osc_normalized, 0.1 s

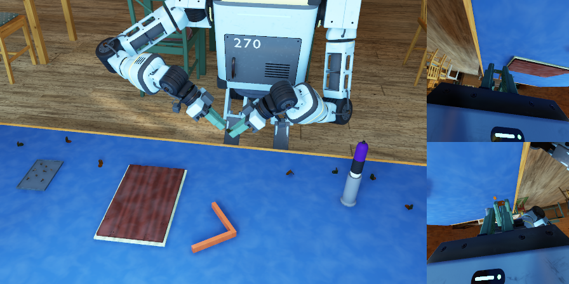R 363 -103 156, 0 72 -70, -100 1 0, 13. L 355 -60 126, 0 -71 -71, 100 0 0, 18. Base. Camera 1452 56 878, -80 -14 -59, -17 99 0

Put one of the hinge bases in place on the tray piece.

[-0.002, 0.022, -0.024, 0.000, 0.000, 0.000, 0.76, 0.000, 0.000, 0.000, 0.000, 0.000, 0.000, 1.00, 0.000, 0.000, 0.000]
